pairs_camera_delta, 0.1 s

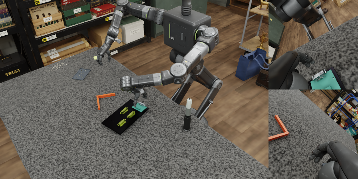R -212 -199 1876, 5 79 61, -80 40 -45, 44, tips 15 17 124, 24 76 125, 6 76 125, -10 40 66, -22 39 59. L 37 73 1658, 5 79 61, -61 50 -61, 87, tips 15 4 124, 24 -98 126, 6 -98 125, -10 -41 66, -21 -40 59. Base. Camera 1155, -5 -79 -61

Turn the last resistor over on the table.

R: position x=+0 y=+0 z=+0 grip=+1 thumb thumb_x=+1 thumb_y=+0 thumb_z=+0 index index_x=+0 index_y=+0 index_z=+0 middle middle_x=+0 middle_y=+0 middle_z=+0 ring ring_x=+0 ring_y=+0 ring_z=+0 little little_x=+0 little_y=+0 little_z=-1 | L: position x=+7 y=+1 z=-10 rotation rx=-0.4 ry=-6.3 rz=-5.0 grip=-1 thumb thumb_x=+0 thumb_y=+0 thumb_z=+0 index index_x=+0 index_y=+0 index_z=+0 middle middle_x=+0 middle_y=+0 middle_z=+0 little little_x=+0 little_y=+0 little_z=+0 | base forward=+0 left=+0 turn_left=+0.0
